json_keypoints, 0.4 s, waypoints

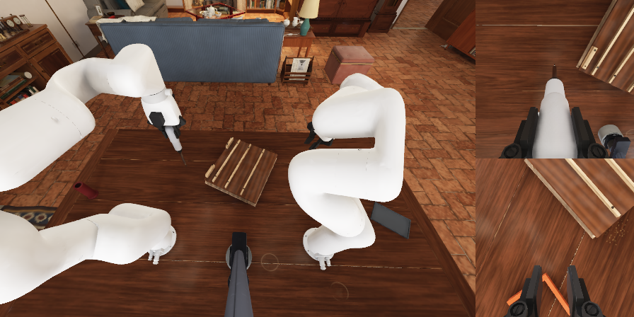R 411 -301 242, -15 39 -91, 91 41 2, 26. L 365 262 336, 0 0 -100, 0 -100 0, 34. Camera -87 2 799, 59 2 -81, 3 -100 0
{"right": {"points": [429.0, -347.7, 351.2, 389.6, -310.8, 241.5, 431.8, -292.0, 242.4]}, "left": {"points": [365.0, 262.1, 455.8, 365.3, 234.7, 335.9, 365.2, 288.5, 335.7]}}

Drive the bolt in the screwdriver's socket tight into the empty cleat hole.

{"right": {"points": [419.2, -417.6, 343.7, 392.7, -344.0, 249.8, 438.8, -341.7, 249.9]}, "left": {"points": [365.3, 262.1, 456.9, 365.4, 251.6, 337.0, 365.2, 271.6, 336.9]}}
